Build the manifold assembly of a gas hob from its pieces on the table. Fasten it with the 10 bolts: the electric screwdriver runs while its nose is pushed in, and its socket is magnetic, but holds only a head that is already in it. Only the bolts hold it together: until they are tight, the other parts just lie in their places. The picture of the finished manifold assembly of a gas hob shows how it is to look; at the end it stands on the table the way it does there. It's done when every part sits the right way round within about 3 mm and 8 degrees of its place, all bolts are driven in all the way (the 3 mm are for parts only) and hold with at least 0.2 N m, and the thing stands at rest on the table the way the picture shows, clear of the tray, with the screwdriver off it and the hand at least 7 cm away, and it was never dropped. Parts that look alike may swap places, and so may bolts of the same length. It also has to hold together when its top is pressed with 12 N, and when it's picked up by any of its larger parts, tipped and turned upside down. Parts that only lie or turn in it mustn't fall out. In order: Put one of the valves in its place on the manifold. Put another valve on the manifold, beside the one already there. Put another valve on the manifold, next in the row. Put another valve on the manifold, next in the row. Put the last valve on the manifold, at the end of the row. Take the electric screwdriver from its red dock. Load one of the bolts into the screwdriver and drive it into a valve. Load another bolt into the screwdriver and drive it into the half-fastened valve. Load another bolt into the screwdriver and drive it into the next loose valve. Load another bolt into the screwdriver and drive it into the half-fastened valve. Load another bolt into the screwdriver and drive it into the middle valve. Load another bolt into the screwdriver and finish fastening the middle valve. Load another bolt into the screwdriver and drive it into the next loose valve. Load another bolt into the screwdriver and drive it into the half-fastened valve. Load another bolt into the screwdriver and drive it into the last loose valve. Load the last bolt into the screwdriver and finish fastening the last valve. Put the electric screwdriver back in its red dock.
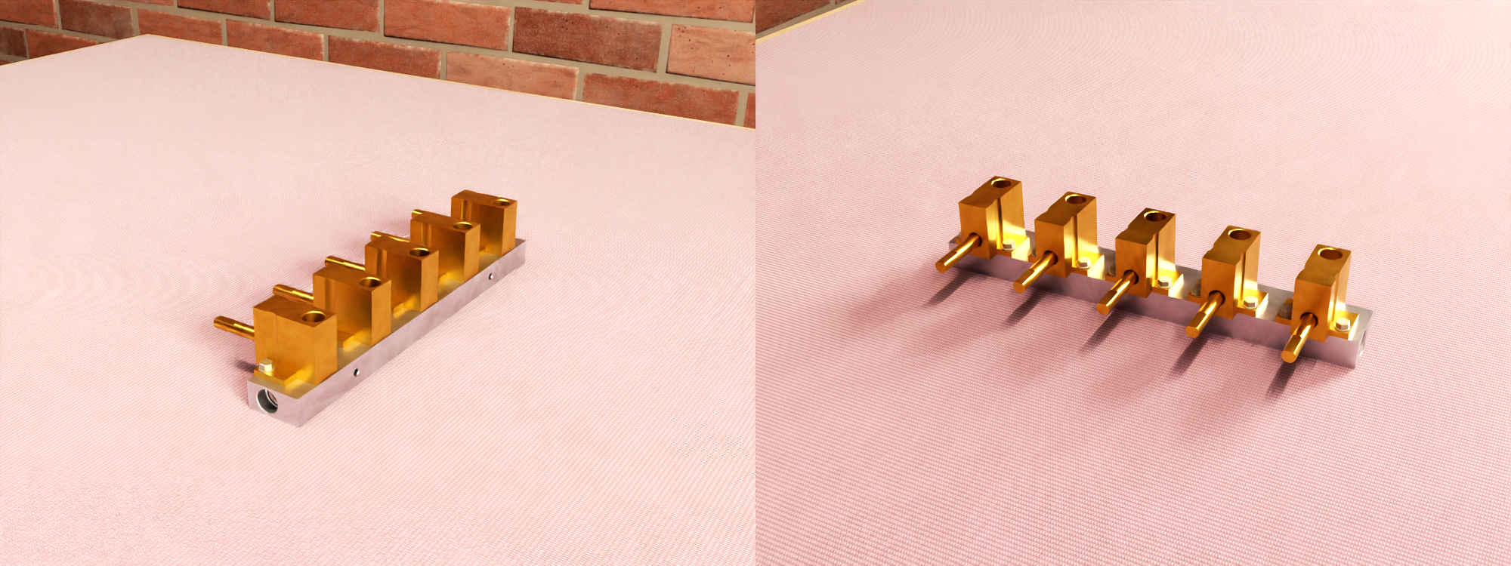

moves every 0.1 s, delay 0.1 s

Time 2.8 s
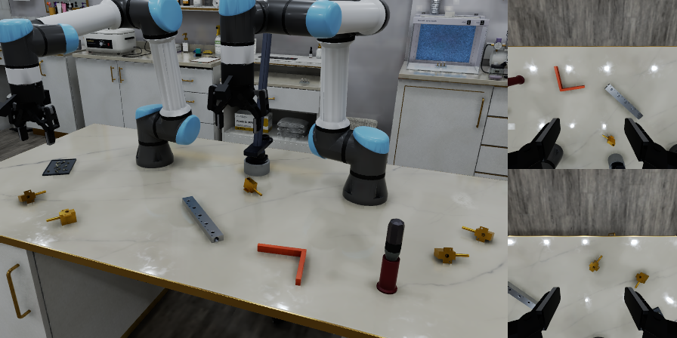C523 R357601527500600500407500536085 L492583501500600500407500536085

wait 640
L503501497
L507503493500499500500
L514505487501497500500
L522506482501496501500
L531508476501495501500
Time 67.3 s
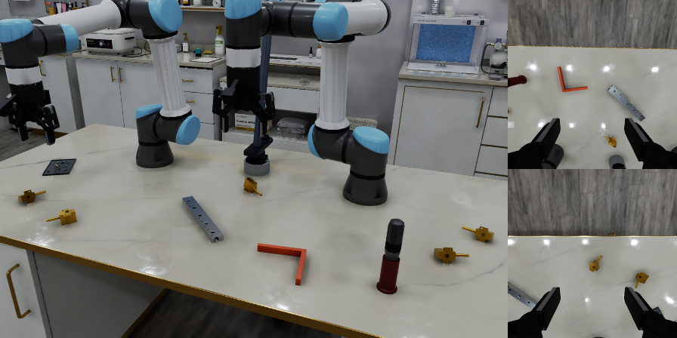C523 R357601527500600500407500536085 L496585497500600501406499533085

L538510472501494501496
L541511473502493501500
L543510476502493501500
L544510477501493500500
L542511477501493500500
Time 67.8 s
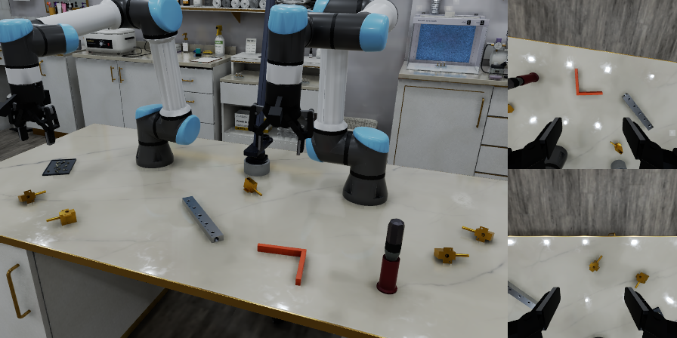C523 R357601527500600500407500536085 L520591482497600504402496520081

L542512479501493501500
L545512481501493501496
L546511484501493501500
L545511486500493501497
L547511488500493501500
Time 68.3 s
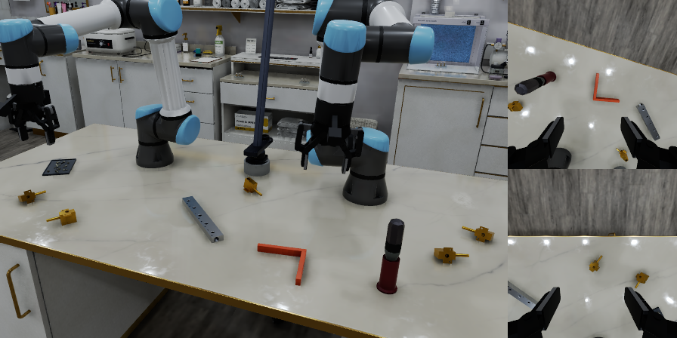C523 R357601527500600500407500536085 L545597472493600506400493507076

L548511491501493501500
L550511492501492501500
L549511493500492501497
L548512495500493501500
L550512498500493501500
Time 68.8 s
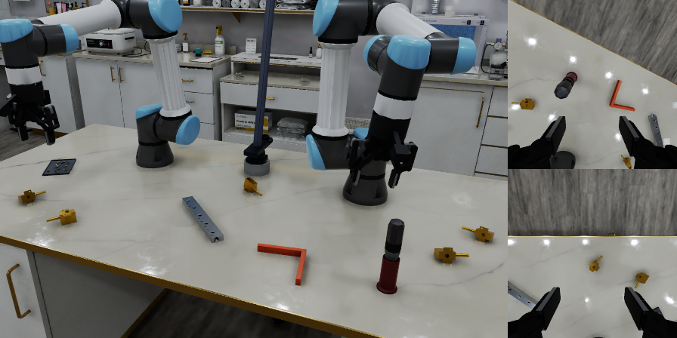C523 R357601527500600500407500536085 L569603468489599506401489494073

L550510500500492502500
L550508503500492502497
L550509506500492501500
L547511507500492501500
L546513509500492501500
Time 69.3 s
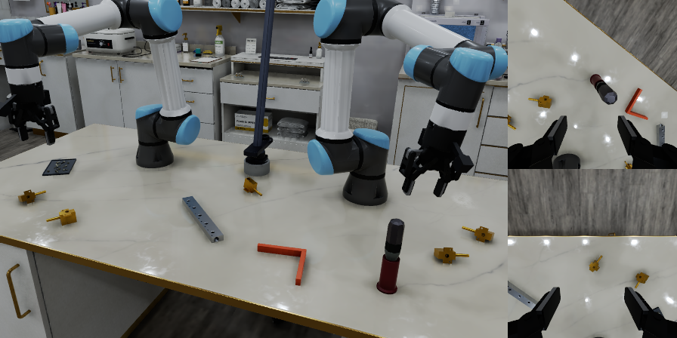C523 R357601527500600500407500536085 L599609469483599504404485478070

L547513512499492502497
L545512516499492502500
L547513520499492501500
L546513521499491501500
L545512521499491501497
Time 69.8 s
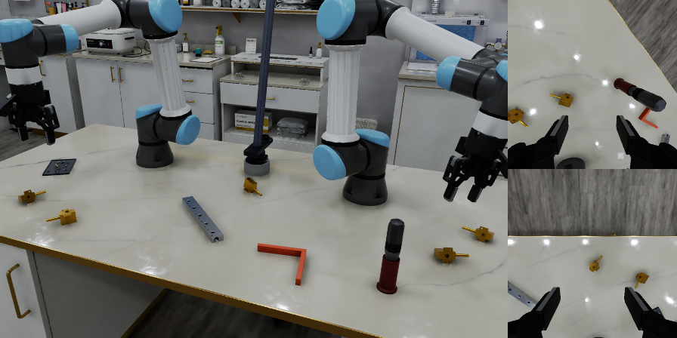C523 R357601527500600500407500536085 L624616479479598499409480463067

L543512524499491501500
L538513527499491501500
L537513529498491501500
L537513530498491501496
L537513532498491501500
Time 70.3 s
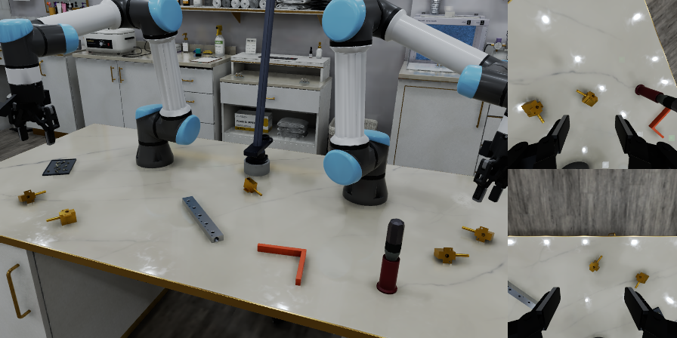C523 R357601527500600500407500536085 L646623493476597491418475449060

L537513533498491501500
L534513534498490501500
L532513536498490501496
L528514537498490500500
L526515538498490500500
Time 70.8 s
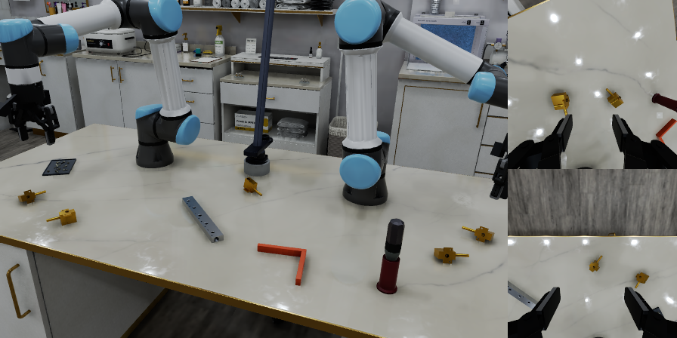C523 R357601527500600500407500536085 L664630513476595481430470436056

L519519534498491500500
L512524528498492500500
L504528517499495500500
L498530506500497499503
L496526500
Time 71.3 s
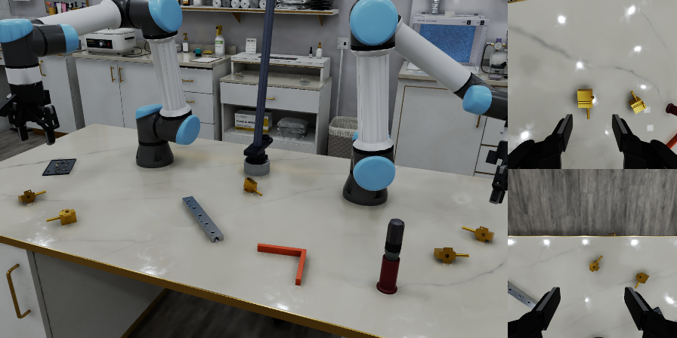C523 R357601527500600500407500536085 L670644525478594475438467429056

L496519497
L496510497500500500496
L498504498
hold
hold
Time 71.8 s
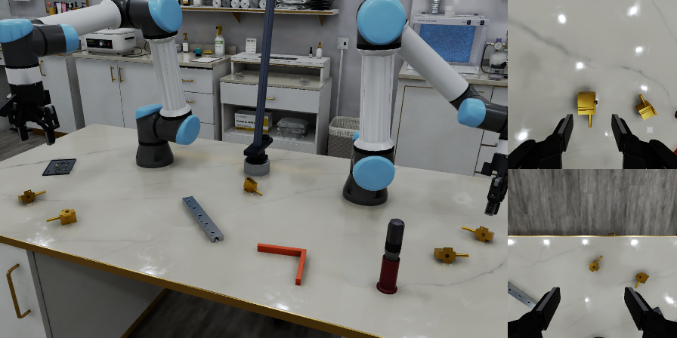C523 R357601527500600500407500536085 L669649524478594475438467429055

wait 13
L499501500
L498503499
L497506498500500500478
L496510498
L495513497500500500465
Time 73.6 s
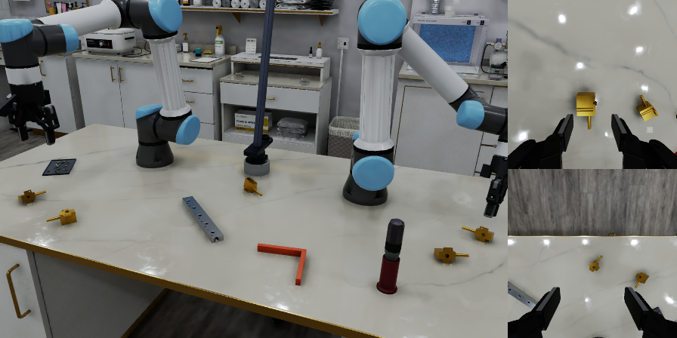C523 R357601527500600500407500536085 L668652523478594475438467429030

L494514496
L494514496
L496512497
L498509497
L499506497500500499500
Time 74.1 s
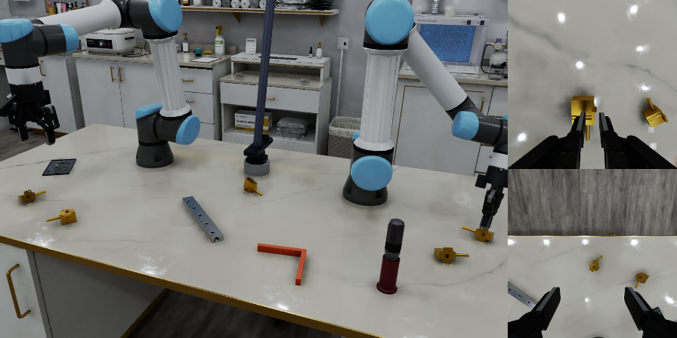C523 R357601527500600500407500536085 L665659521478594475438467429019

L499503498
hold
hold
L500500500500500500480
hold
